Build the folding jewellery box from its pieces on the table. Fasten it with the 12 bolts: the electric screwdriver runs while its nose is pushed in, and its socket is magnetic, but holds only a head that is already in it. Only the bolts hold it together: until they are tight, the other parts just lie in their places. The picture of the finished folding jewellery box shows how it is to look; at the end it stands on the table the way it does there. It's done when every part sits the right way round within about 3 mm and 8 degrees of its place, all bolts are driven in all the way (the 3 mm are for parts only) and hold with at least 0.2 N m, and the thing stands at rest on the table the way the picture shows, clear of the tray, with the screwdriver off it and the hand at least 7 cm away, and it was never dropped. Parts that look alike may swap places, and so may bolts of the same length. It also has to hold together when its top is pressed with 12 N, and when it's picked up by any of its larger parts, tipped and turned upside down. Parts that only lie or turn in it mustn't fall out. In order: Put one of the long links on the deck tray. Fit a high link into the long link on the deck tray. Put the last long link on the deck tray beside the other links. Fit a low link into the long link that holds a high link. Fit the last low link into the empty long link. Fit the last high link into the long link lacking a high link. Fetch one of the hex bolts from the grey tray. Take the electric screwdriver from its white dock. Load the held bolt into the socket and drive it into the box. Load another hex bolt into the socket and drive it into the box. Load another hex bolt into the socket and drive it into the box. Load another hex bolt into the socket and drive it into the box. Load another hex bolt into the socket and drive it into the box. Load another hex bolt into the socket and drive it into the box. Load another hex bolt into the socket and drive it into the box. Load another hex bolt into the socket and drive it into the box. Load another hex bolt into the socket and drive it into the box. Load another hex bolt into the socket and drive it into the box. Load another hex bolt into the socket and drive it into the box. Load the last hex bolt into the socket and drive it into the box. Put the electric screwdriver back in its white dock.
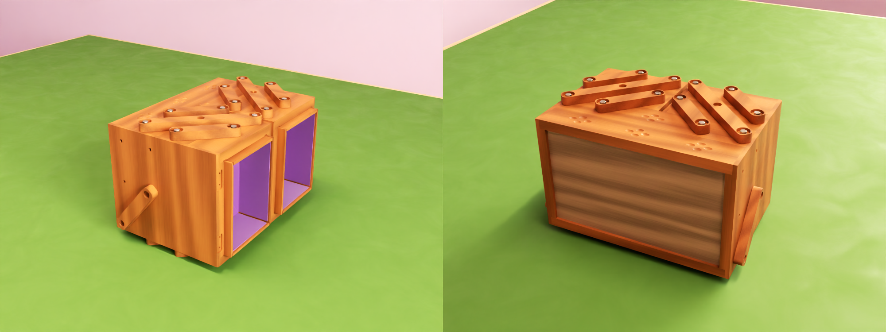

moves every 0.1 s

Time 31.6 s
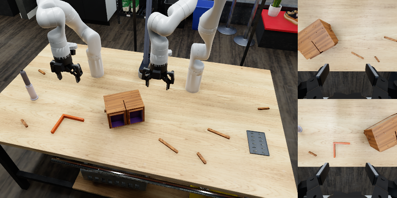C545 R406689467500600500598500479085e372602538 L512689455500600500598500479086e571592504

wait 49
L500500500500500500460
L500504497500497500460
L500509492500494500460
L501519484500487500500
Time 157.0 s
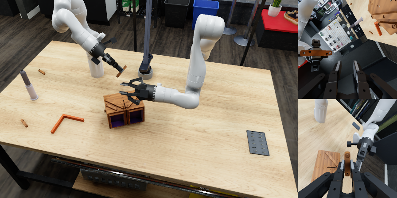C545 R467674471572568484524454414012e398590555 L472690453402501521488582444031e562616464

R492508502514512507500e517498502 L531502495490500490500
R493512501514513508500 L531502496485502486500
R494515502514514508500e514499498 L529503497482503483500
R496519501512514508500 L529503495481504481500
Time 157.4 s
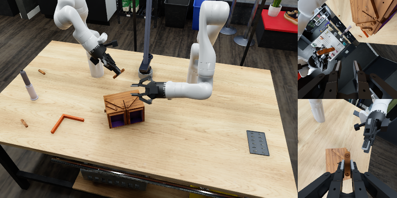C545 R464679472561578487510476403012e404589555 L486691451405523520502570428031e566605477

R498523500511514509500e514500493 L529503495481506481500
R499527500511514510500e516501489 L529502495481507480500
R498528499511514510500e517502488 L529503495481508479500
R498528500510514510500 L529502495482509479500
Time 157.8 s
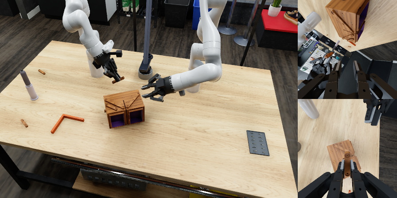C545 R463690471547587490491493401012e410589550 L499692449418555518511545412031e566596494

R498528501509514511500e519503488 L529503494483510479500
R498528502508514513500e525503488 L529502495484511479500
R497531501508513514500e528505486 L530503496484512478500
R498532500507513514500e532507483 L531502497485513478500
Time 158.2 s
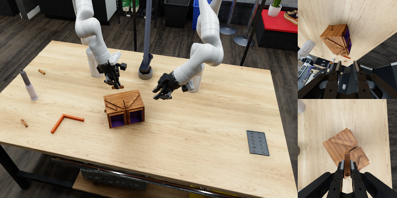C545 R462703472529595494471503404012e419591544 L512693447442580513506520402031e566592506

R498534499506512514500 L530502497487514478500
R498535500505511515500 L530501496488515478500
R498534501504510515500 L530501496489515477500
R499526501503507511500 L531501496490515477500
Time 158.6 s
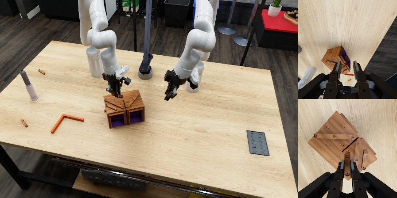C545 R461718472508600499454502411012e433596535 L526694446472596506488503401031e565590513

R499516501501504507500e520508492 L528502496492515478500
R499508500500502503500 L521500496495512482500
L513500498497508488500
L506501499498504493500
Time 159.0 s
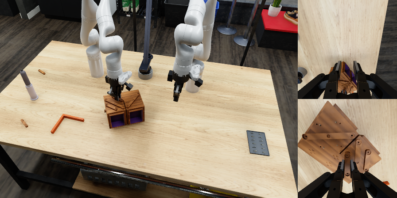C545 R461722472501600499451500413012e438598533 L535694444497600501472500404031e563590515

R500500501
L500500500
hold
hold
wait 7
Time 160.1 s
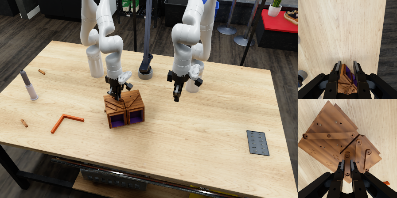C545 R461722472501600499451500413012e438598533 L536694444500600500471500404031e562590515

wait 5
R500502500
R500504500501500501500
R499506500
R500506499
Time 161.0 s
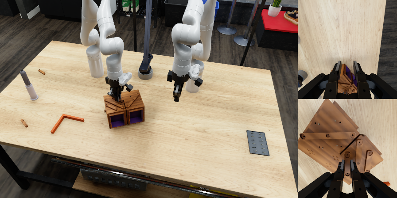C545 R461724472500600500451500413012e439599532 L536694444500600500471500404031e562590515

R500505499
R500504499
R500503500
hold
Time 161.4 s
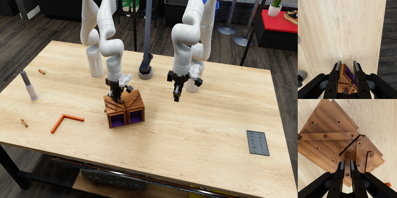C545 R461726472500600500451500413012e439599530 L536694444500600500471500404031e562590515

R500502500
R500502500
hold
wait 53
R500502500500500500514
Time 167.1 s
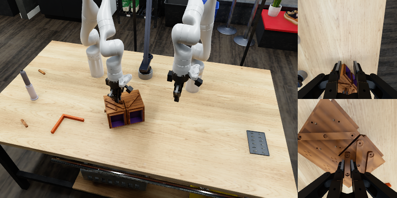C545 R461726472500600500451500413012e439599530 L536694444500600500471500404031e562590515

R500502500500500500504
hold
hold
hold
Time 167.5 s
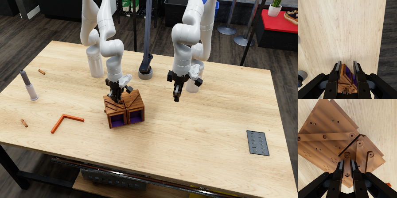C545 R461726472500600500451500413017e439599530 L536694444500600500471500404031e562590515

hold
R501497500
R501491499
R496485499
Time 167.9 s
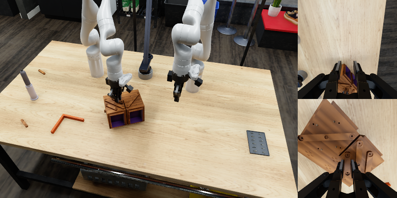C545 R461724471501600500451500413017e439599531 L536694444500600500471500404031e562590515

R482482502500501500500
R467483502500502500500
R457490503500502500500
R451497503500503500500
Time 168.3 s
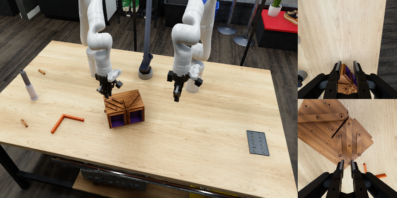C545 R446718472500600500449500414017e432596535 L536694444500600500471500404031e562590515

R449500504500503500500
R449501505500503500500
R449500505500503500500
R448500504500503500500
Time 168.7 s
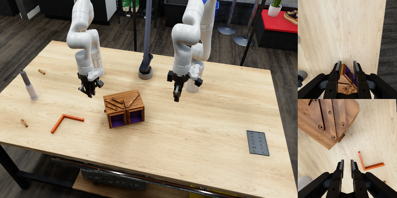C545 R423718474501600499445500417017e423593538 L536694444500600500471500404031e562590515

R448499504500503500500e487498502
R448499505
R448499506500503501500
R448501505500503501500
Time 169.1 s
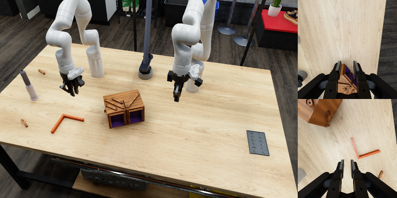C545 R401718476500600499441500419017e417593538 L536694444500600500471500404031e562590515

R448502505501503500500
R448505505501503500500
R449510506500503500500
R449515506500503500519
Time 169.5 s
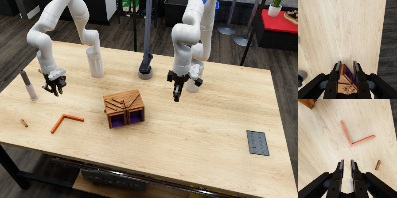C545 R378721478501600500438500421017e409594534 L536694444500600500471500404031e562590515

R450519505500504501500
R453523504500504501500e480512477
R455528504500503500500
R457532504499503500500
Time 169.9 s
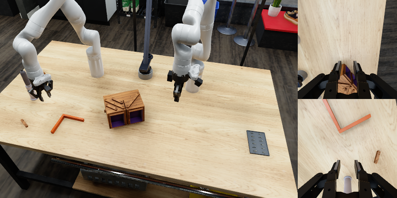C545 R357732480501600500434501425036e399600524 L536694444500600500471500404031e562590515

R460536503499503500500
R465538503500503500500
R470537503500503501500
R476530502499502501500
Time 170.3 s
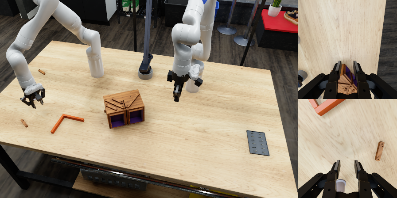C545 R343748481500600500431501428036e385609513 L536694444500600500471500404031e562590515

R485521502499502500500e485513489
R492512500
R497505499
hold
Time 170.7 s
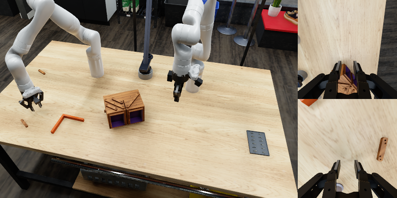C545 R340753481501600500430500429036e381613510 L536694444500600500471500404031e562590515

R500499500
hold
hold
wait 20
R498500497
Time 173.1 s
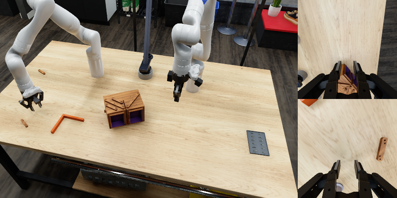C545 R340753481501600500430500429036e381613510 L536694444500600500471500404031e562590515

R495500494
R489500488
R482500482
R476501476500501500500
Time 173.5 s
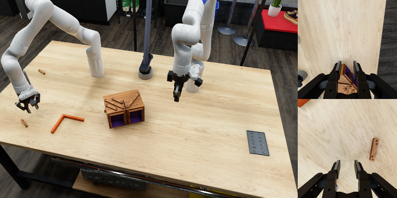C545 R335753476500600499430500429036e379616508 L536694444500600500471500404031e562590515

R473502472
R474506473500501500500
R480511478
R488514486
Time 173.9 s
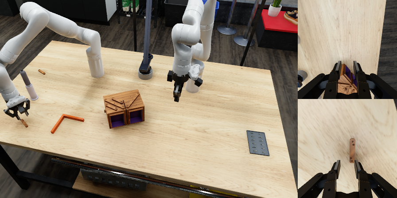C545 R325755465501600500429501430036e372625501 L536694444500600500471500404031e562590515

R494512493
R498507498
hold
R500499500
